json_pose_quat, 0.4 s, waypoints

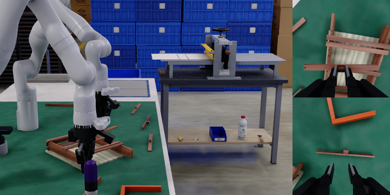R 416 -353 94, 0 0 -100, -22 -98 0, 36. L 432 -4 121, 0 0 -100, -63 -78 0, 17. Camera 585 -1731 669, 2 97 -24, 100 -2 0
{"right": {"position": [0.416, -0.353, 0.094], "rotation": [0.001, -0.994, 0.110, 0.001], "gripper": 0.036}, "left": {"position": [0.432, -0.004, 0.121], "rotation": [0.002, 0.942, -0.335, 0.000], "gripper": 0.017}}

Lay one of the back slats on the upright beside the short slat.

{"right": {"position": [0.418, -0.371, 0.077], "rotation": [0.001, -0.990, 0.140, 0.002]}, "left": {"position": [0.418, -0.054, 0.106], "rotation": [0.003, 0.918, -0.397, 0.001], "gripper": 0.012}}
